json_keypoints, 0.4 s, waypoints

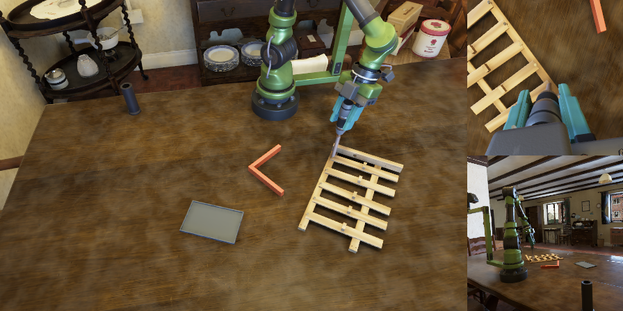R 291 107 926, 15 -27 -95, -88 -47 0, 34. Camera 884 -242 1508, -66 6 -74, 14 99 -4
{"arm": {"points": [273.3, 139.6, 1039.9, 314.7, 119.6, 925.8, 267.5, 94.3, 925.7]}}

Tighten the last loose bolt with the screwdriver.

{"arm": {"points": [272.9, 140.0, 1039.0, 298.6, 111.8, 924.7, 281.0, 102.4, 924.8]}}
